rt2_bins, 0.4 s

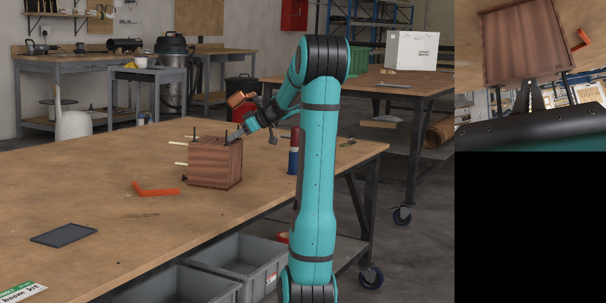R 539 -388 168, 81 16 -57, -20 98 0, 6. Base. Camera -501 1337 555, 51 -83 -21, -85 -53 3

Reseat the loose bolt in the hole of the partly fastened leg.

0 130 125 157 111 175 130 255 128 128 128
